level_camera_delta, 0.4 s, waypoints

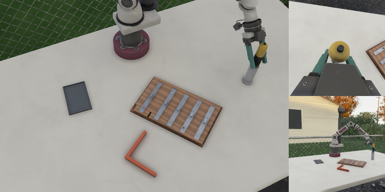R 459 938 796, 29 79 -54, -88 0 -47, 49. Camera 1071, 0 83 56, 100 0 0

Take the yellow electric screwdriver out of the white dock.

R500500499499500500460
